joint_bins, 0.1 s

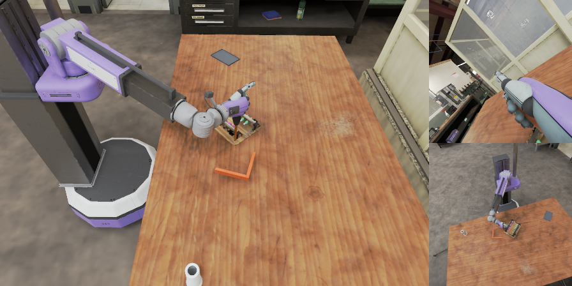R joints 34 81 190 88 -81 -12, 731 -177 998, 9 99 -9, 100 -9 2, 0, tips 65 95 80, 22 31 63, 6 27 63, -11 29 67, -27 37 73. Torso joints 598. Base. Camera 653 -1021 1655, -1 66 -75, 100 2 0

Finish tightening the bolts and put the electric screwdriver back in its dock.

128 128 128 128 128 128 0 128 128 128 128 128 128 128 128 128 128 128 128 128 128 128 128 128 128 128
